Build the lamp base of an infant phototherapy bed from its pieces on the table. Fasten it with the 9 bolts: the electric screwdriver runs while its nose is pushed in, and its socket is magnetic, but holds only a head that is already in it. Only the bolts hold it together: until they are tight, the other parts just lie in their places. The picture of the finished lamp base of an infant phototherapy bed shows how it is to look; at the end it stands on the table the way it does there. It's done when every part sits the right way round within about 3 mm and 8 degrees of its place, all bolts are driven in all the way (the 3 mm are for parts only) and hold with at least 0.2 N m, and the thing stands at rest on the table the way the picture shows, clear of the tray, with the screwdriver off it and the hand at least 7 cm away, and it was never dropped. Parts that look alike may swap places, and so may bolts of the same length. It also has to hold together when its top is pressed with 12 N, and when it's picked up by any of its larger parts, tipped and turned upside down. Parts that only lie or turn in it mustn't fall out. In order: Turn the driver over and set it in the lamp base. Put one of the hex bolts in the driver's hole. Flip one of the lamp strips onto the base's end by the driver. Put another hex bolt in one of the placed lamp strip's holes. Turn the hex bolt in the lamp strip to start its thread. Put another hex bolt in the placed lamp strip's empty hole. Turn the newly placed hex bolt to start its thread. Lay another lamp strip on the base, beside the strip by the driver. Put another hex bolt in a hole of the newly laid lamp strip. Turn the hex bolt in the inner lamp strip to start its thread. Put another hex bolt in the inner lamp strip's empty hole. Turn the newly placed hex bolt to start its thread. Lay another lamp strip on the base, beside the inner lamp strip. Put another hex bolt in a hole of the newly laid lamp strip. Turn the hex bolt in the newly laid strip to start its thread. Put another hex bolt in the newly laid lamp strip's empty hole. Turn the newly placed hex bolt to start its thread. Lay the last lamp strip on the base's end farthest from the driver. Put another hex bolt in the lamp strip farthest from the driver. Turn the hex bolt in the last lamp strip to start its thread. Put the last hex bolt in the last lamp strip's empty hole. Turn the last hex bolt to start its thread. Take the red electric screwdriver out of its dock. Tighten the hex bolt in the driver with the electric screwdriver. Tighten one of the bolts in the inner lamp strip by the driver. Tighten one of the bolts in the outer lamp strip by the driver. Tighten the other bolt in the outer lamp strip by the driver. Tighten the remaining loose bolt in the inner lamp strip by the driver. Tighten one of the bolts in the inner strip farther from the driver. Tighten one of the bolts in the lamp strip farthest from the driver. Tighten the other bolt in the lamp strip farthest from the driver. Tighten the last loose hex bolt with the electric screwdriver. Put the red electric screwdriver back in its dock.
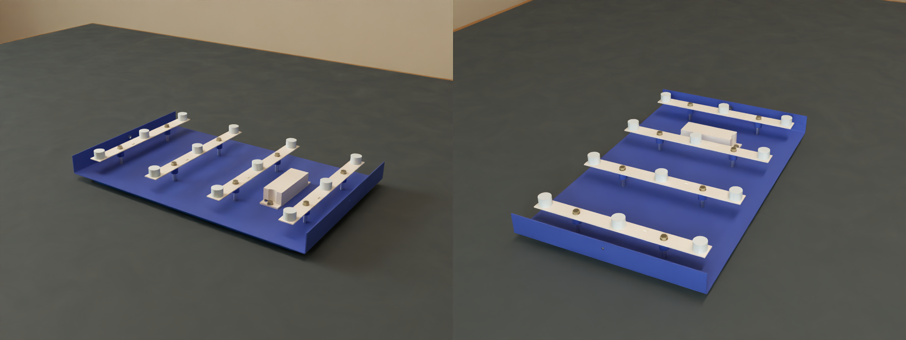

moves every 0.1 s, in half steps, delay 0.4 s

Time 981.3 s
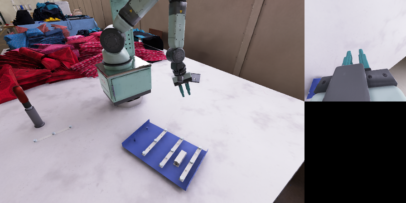C535 R547614431531595493595469509024e520480453

R544508603494472506500
R542510603494474506500
R540510599496474508500
R536510596495472510500
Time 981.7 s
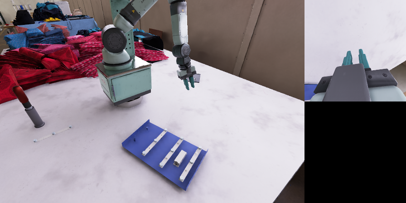C535 R558615454530595493591473531024e519482472

R534512598495472510500
R530514600497474512500
R530516600499474512500
R532516602499472514500
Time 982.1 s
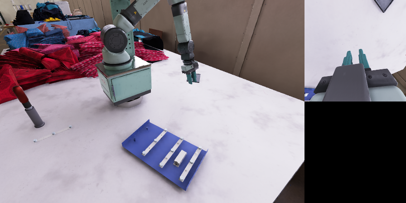C535 R565617473527596494586479547024e519485478

R528518602499472514500
R526520602501472516500
R525520606503472516500
R526520604503472518500
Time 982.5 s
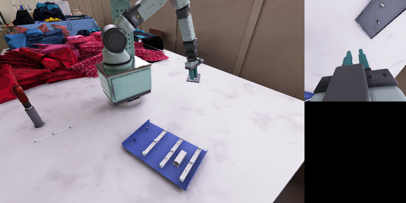C535 R572620493520598496576487563024e523491478

R524520602505472518500
R520524591505476516500
R515526577505480512500
R510524557503486510500
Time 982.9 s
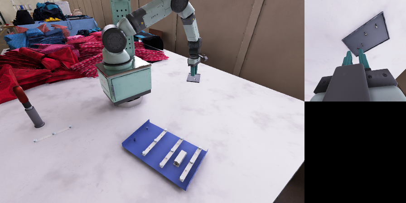C535 R577624515508600499563495577024e531503478

R508518531
R503512514502496502500
R502506504
hold
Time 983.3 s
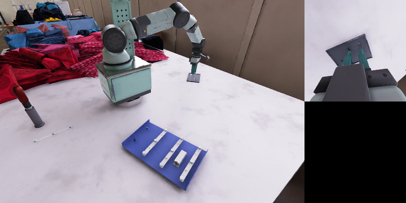C535 R581629532497600502550500587024e535521483

hold
hold
hold
hold
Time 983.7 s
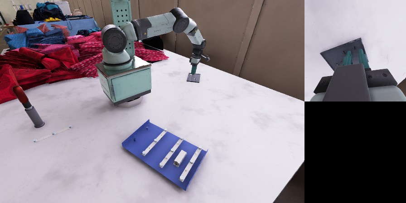C535 R581631535495600503548500588024e536528485

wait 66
R500500500500500500492
R500502500
R500506500
R500510500
R500510500500500500495
R500508500
R500508500
R500510500
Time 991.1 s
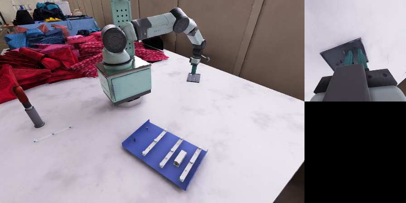C535 R581632535495600503548500588015e536528485

R500510500
hold
R500502500
hold
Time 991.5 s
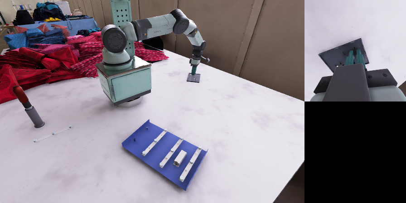C535 R581634535495600503548500588010e536530486

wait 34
R500500500500500500496
hold
hold
R500500500500500500504
R500500500500500500504
hold
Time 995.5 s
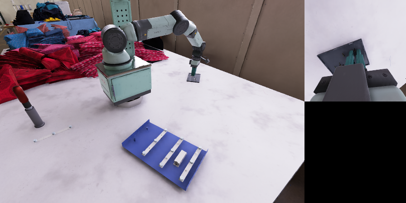C535 R581635535495600503548500588010e536531486

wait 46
R500494500
R500486498
R498472498500502500500
R497464492502506502500
R494458476508518502500
